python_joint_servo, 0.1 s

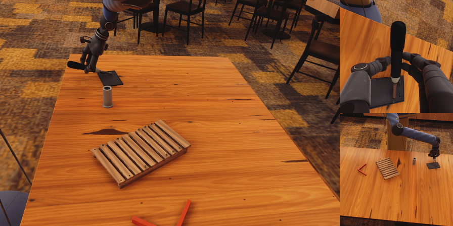R joints 74 2 -107 81 -60 11 85, 586 266 69, -36 26 -90, 15 96 22, 23, tips 0 -23 176, 15 22 178, -15 22 178. Torso joints 864. Base. Camera 274 -962 708, 46 67 -58, 86 -50 10
arm.servo_j([1.296, 0.030, -1.864, 1.405, -1.039, 0.187, 1.485])
arm.gripper.move(0.023)
arm.move_thumb(0.000, -0.023, 0.176)
arm.move_index(0.015, 0.022, 0.178)
arm.move_middle(-0.015, 0.022, 0.178)
torso.move(0.864)
base.move(0.000, 0.000, 0.000)

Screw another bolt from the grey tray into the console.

arm.servo_j([1.296, 0.029, -1.864, 1.401, -1.039, 0.190, 1.482])
arm.gripper.move(0.008)
arm.move_thumb(0.000, -0.002, 0.168)
arm.move_index(0.015, 0.004, 0.171)
arm.move_middle(-0.015, 0.006, 0.172)
